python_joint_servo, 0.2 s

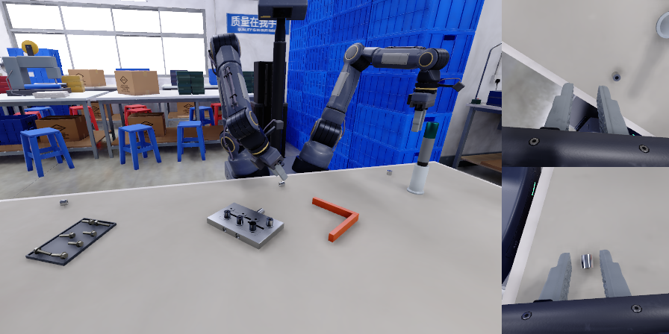R joints -38 18 -44 116 31 67 -126, 346 -109 45, -16 59 -79, 96 27 0, 30. L joints -24 -6 -37 93 -23 87 17, 332 401 172, 1 0 -100, 50 -86 1, 25. Torso joints 309. Base. Camera 1078 -380 369, -91 21 -36, 23 97 0
right.servo_j([-0.669, 0.320, -0.773, 2.019, 0.542, 1.162, -2.200])
right.gripper.move(0.030)
left.servo_j([-0.421, -0.111, -0.647, 1.625, -0.406, 1.521, 0.302])
left.gripper.move(0.025)
torso.move(0.309)
base.move(0.000, 0.000, 0.000)

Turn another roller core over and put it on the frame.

right.servo_j([-0.666, 0.324, -0.770, 2.019, 0.547, 1.158, -2.203])
